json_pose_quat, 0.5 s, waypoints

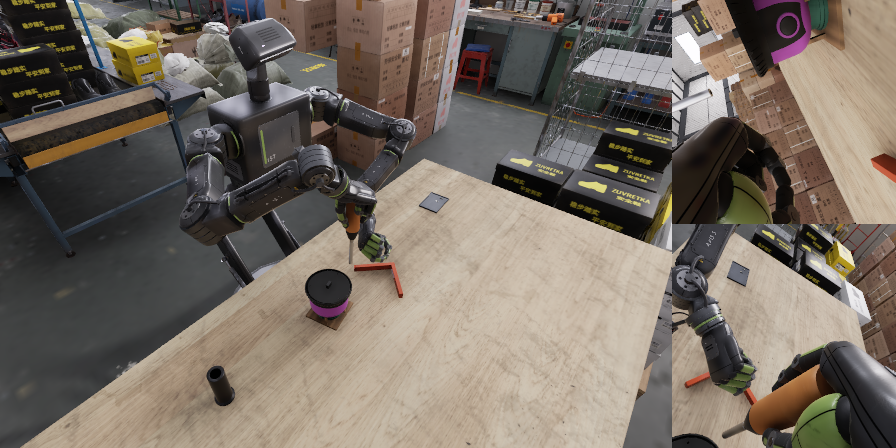R 514 -136 325, -2 1 -100, 24 97 1, 28, tips 14 26 124, 24 70 125, 6 68 125, -10 43 56, -22 42 51. L 548 -8 124, 93 11 -34, -13 99 -3, 0, tips 18 -39 107, 20 -51 108, 7 -44 64, -10 -42 57, -22 -41 52. Base. Camera 950 -672 884, -52 57 -64, 74 67 -1
{"right": {"position": [0.514, -0.136, 0.325], "rotation": [0.013, -0.120, -0.993, -0.006], "gripper": 0.028, "thumb": [0.014, 0.026, 0.124], "index": [0.024, 0.070, 0.125], "middle": [0.006, 0.068, 0.125], "ring": [-0.010, 0.043, 0.056], "little": [-0.022, 0.042, 0.051]}, "left": {"position": [0.548, -0.008, 0.124], "rotation": [0.572, -0.063, 0.817, 0.026], "gripper": 0.000, "thumb": [0.018, -0.039, 0.107], "index": [0.020, -0.051, 0.108], "middle": [0.007, -0.044, 0.064], "ring": [-0.010, -0.042, 0.057], "little": [-0.022, -0.041, 0.052]}, "base": [0.000, 0.000, 0.000]}

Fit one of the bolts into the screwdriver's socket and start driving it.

{"right": {"position": [0.538, -0.024, 0.330], "rotation": [0.012, -0.107, -0.994, -0.006], "gripper": 0.013, "thumb": [0.016, 0.047, 0.118], "index": [0.022, 0.059, 0.123], "middle": [0.006, 0.059, 0.122], "little": [-0.021, 0.041, 0.051]}, "left": {"position": [0.543, 0.001, 0.140], "rotation": [0.645, 0.052, 0.760, -0.059], "thumb": [0.018, -0.043, 0.104], "index": [0.020, -0.046, 0.106], "middle": [0.007, -0.044, 0.065], "ring": [-0.011, -0.042, 0.057], "little": [-0.021, -0.041, 0.053]}}
